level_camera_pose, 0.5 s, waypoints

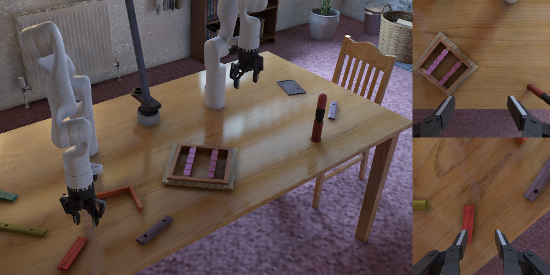R -344 1001 1067, 0 100 0, 99 0 -17, 48. L 163 820 1626, 0 100 0, 80 0 60, 85. Camera 1126, 1 55 84, 100 -2 0
R414750517500600500599500483048 L541705656500600500580500560085

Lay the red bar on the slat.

R402764510500600500596500472048
